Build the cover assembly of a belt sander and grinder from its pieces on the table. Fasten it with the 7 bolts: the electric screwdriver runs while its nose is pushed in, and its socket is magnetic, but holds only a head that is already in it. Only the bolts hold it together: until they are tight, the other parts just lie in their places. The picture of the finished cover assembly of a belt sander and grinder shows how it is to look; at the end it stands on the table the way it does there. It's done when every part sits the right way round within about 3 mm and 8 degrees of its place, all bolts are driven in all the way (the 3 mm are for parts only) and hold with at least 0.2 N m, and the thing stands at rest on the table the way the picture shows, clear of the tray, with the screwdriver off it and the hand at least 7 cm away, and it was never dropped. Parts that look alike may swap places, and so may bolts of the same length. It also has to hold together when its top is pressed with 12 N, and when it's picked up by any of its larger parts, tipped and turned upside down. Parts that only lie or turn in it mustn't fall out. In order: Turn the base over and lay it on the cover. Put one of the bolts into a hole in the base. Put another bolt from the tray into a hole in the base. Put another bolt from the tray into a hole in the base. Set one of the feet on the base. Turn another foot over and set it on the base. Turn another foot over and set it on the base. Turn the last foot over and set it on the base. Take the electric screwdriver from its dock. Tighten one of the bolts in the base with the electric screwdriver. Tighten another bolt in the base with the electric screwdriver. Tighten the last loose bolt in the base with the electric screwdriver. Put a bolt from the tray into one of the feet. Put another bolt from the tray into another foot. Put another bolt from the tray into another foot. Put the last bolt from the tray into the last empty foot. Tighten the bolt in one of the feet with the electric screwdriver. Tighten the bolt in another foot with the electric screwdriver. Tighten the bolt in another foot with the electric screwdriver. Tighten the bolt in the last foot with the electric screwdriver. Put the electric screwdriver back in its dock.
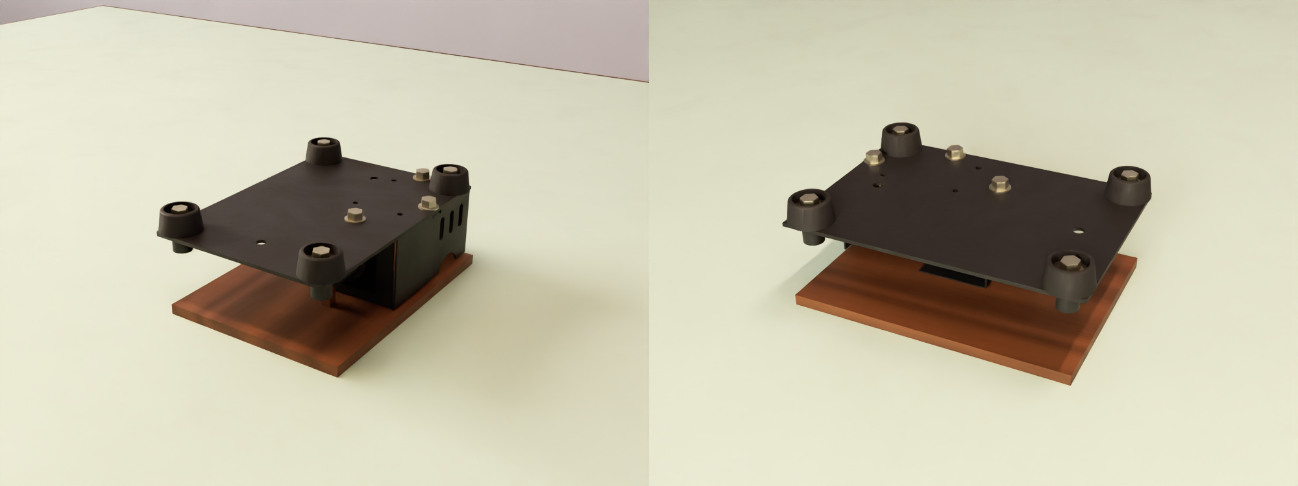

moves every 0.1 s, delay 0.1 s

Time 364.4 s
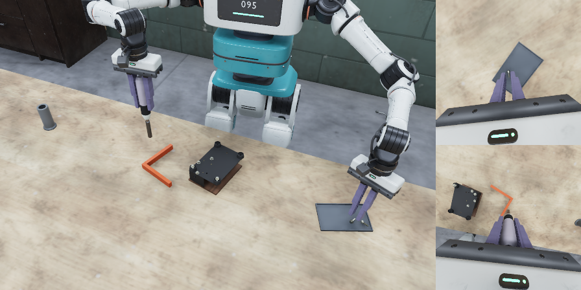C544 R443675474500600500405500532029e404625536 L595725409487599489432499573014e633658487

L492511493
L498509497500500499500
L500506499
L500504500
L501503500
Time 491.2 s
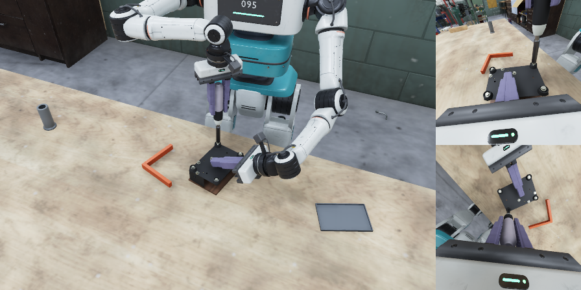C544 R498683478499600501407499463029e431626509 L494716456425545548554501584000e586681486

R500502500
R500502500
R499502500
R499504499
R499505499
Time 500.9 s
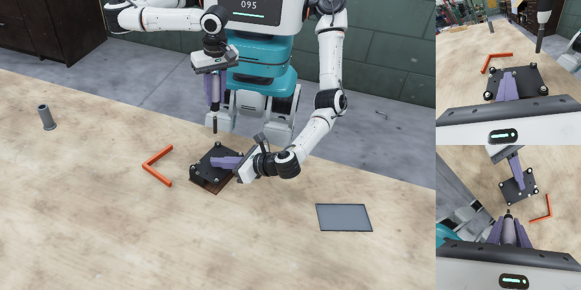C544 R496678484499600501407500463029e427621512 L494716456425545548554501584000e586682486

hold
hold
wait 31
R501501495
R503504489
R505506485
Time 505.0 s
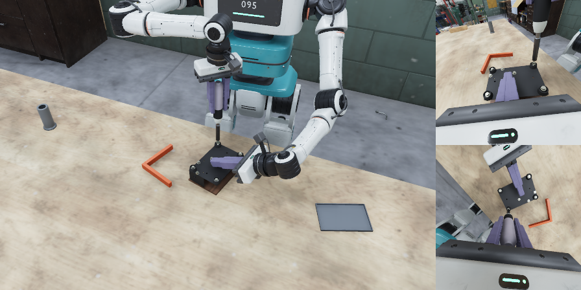C544 R498681478499600501407500463029e431623509 L494716456425545548554501584000e586682486

R500502499
R499502500
R499502500
R500502499
R500502499
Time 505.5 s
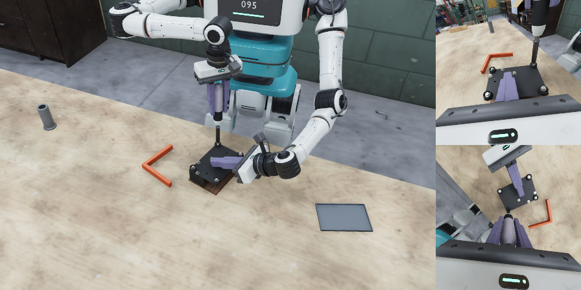C544 R498683478499600501407500463029e431624509 L494716456425545548554501584000e586682486

R500502499
R499503500
R499504500
R499504500
R499504500
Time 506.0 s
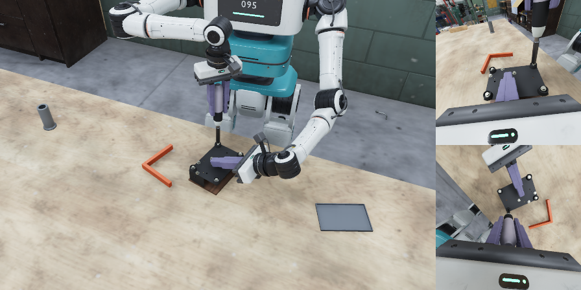C544 R498683477499600501407500463029e431624509 L494716456425545548554501584000e586682486

R499505500
hold
R500505500
R500506499
hold
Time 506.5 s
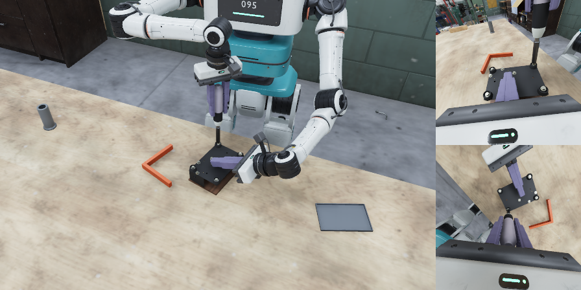C544 R498684478499600501407500463029e431624509 L494716456425545548554501584000e586682486

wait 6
R498505499
R498507499
hold
R498508499
hold
hold
R498509499
hold
hold
R498510499
hold
hold
hold
R498511499
hold
hold
hold
R497512499
hold
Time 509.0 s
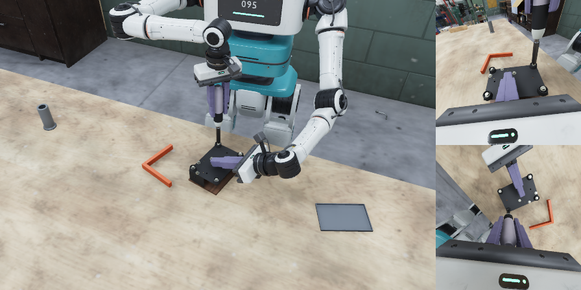C544 R498684478500600501407500463029e431625509 L494716456425545548554501584000e586682486

R498512499
hold
hold
hold
R497513499
hold
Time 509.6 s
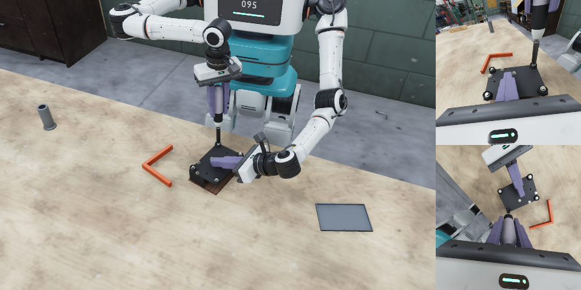C544 R498684478500600501407500463029e431625509 L494716457425545548554501584000e586682486

hold
R498513499
hold
R498514499
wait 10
R497510499
R497504498
R498498498
R498493499
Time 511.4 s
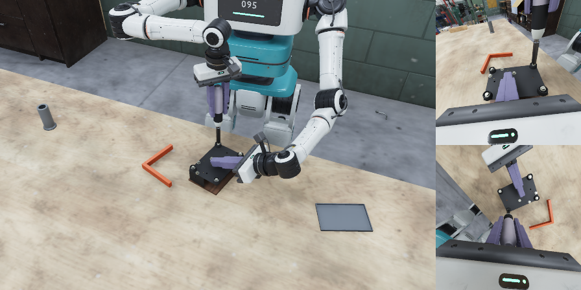C544 R498684477500600501407501463029e431625509 L494716456425545548554501584000e586682486

R498489499
R500485500
R498488506
R495493512
R493497515
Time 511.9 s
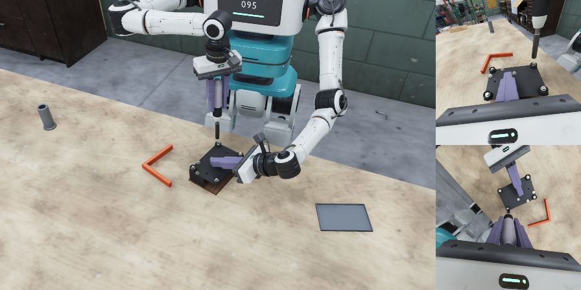C544 R497679478499600501407499463029e431622509 L494716456425545548554501584000e586682486

R493499515
R496500510
hold
hold
hold
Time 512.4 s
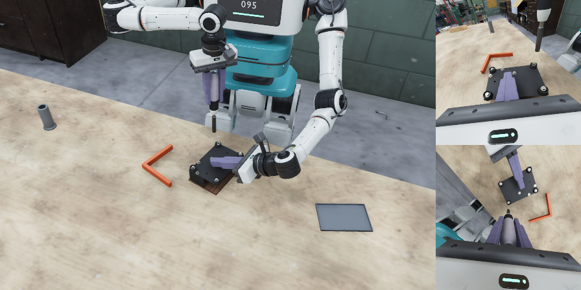C544 R495678485499600501407500463029e427621512 L494716456425545548554501584000e586682486

hold
hold
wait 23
R501500497
R505502493
R509504488
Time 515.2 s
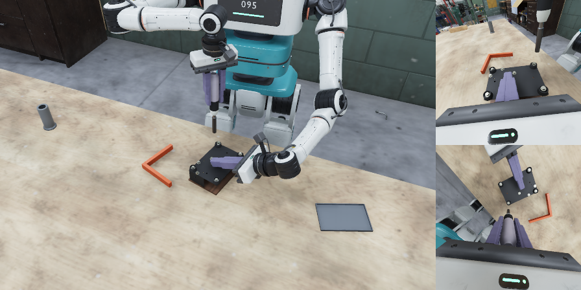C544 R495678484499600501407500463029e427621512 L494716456425545548554501584000e586682486

R511505486
R512505486
R511505487
R508506489
R503507493
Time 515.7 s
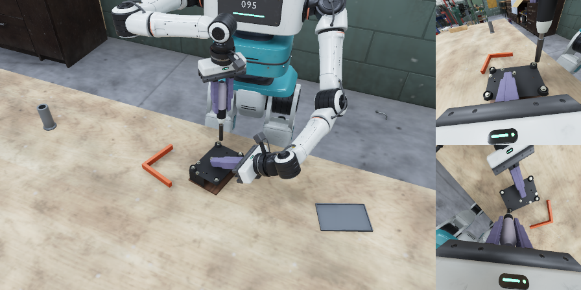C544 R501681477499600501407500463029e434623508 L494716456425545548554501584000e586682486

R500507498
hold
R498500500
R497499500
R497499501
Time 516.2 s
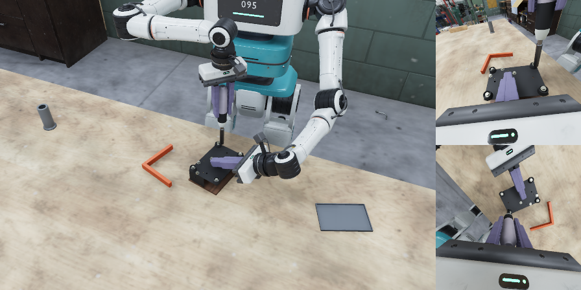C544 R501683476499600501407500463029e434624507 L494716456425545548554501584000e586682486

R497500501
hold
R499500500
hold
hold
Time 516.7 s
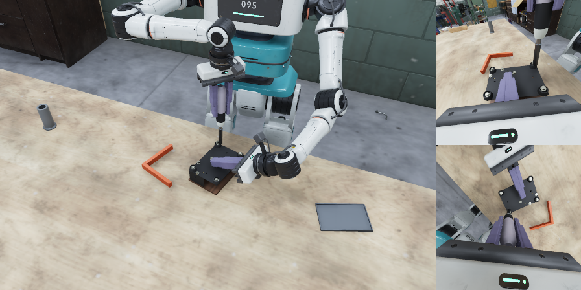C544 R500684477499600501407500463029e433624508 L494716456425545548554501584000e586682486

hold
hold
hold
hold
hold
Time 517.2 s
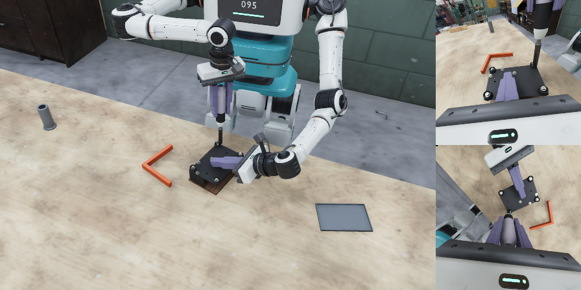C544 R500684477499600501407500463029e433624508 L494716456425545548554501584000e586682486

R500496499
R501492499
R499491502
R496492506
R491493512
R488493517
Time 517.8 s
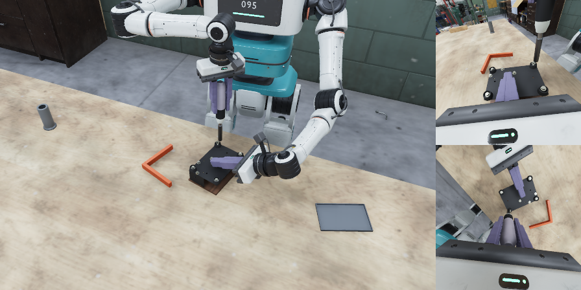C544 R500680478499600501407500463029e432622508 L494716456425545548554501584000e586682486

R490494516
R493496511
R496498505
hold
hold
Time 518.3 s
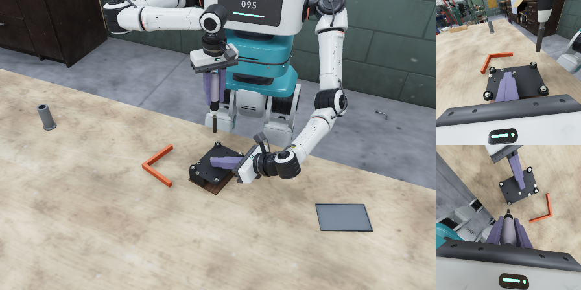C544 R495678485499600501407500463029e427622512 L494716456425545548554501584000e586682486

hold
hold
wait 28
R501502496
R504505490
R506507485
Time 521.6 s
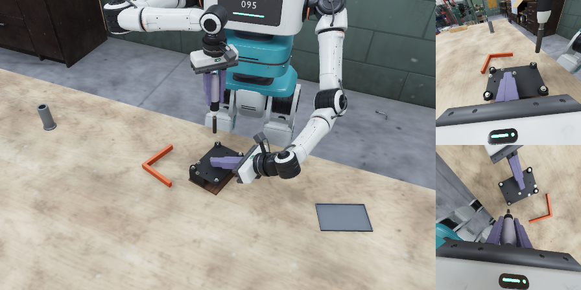C544 R495679484499600501407500463029e427622512 L494716456425545548554501584000e586682486

R507507484
R505506488
R502504493
R500502497
R499501499
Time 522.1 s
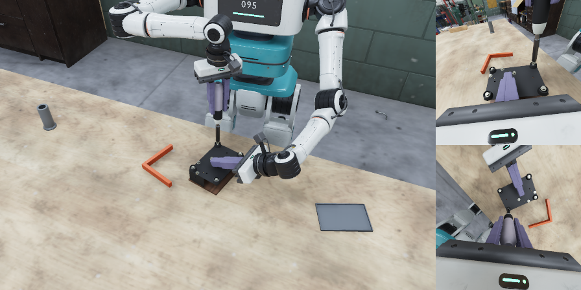C544 R498682478499600501407500463029e431623509 L494716456425545548554501584000e586682486

R499501500
R499502500
R500502499
R500502499
R500502499
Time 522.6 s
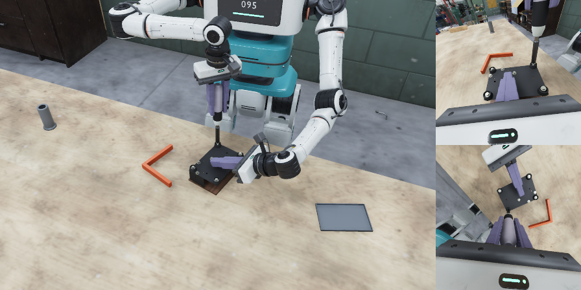C544 R498683478499600501407500463029e431624509 L494716456425545548554501584000e586682486

R500502499
R500501499
R500501500
R500501500
R500502499
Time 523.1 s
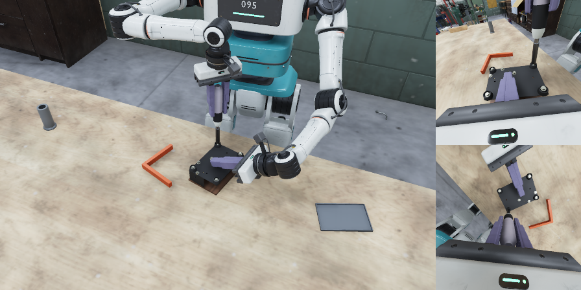C544 R498684478499600501407500463029e431625509 L494716456425545548554501584000e586682486

hold
R500503499
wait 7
R500504499
R499505499
R499506499
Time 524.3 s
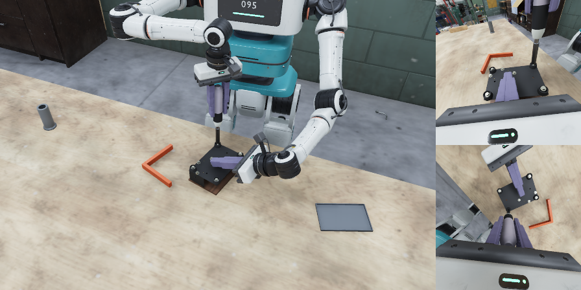C544 R498684478499600501407499463029e431625509 L494716456425545548554501584000e586682486

R500506499
R500506499
hold
hold
hold
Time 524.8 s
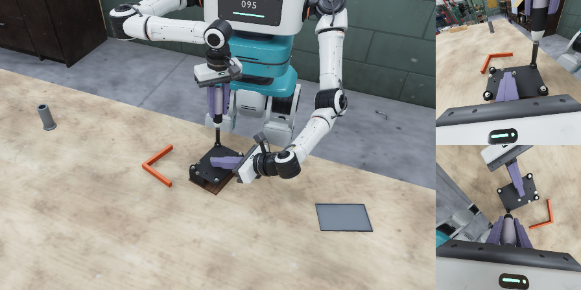C544 R498685478499600501407499463029e431625509 L494716456425545548554501584000e586682486

R500506499
hold
hold
R500506499
hold
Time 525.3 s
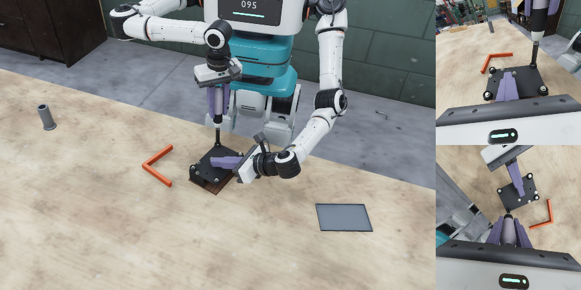C544 R498685478499600501407499463029e431625509 L494716456425545548554501584000e586682486

hold
hold
hold
R500506499
hold
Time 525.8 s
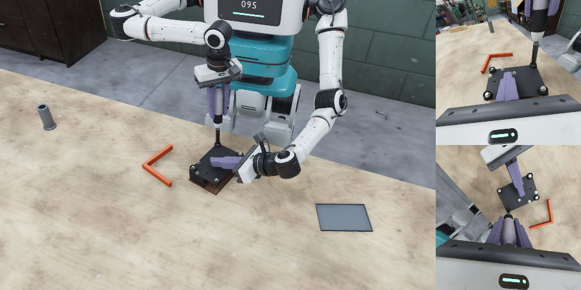C544 R498686478499600501407499463029e431625509 L494716456425545548554501584000e586682486

hold
R500506499
hold
hold
hold
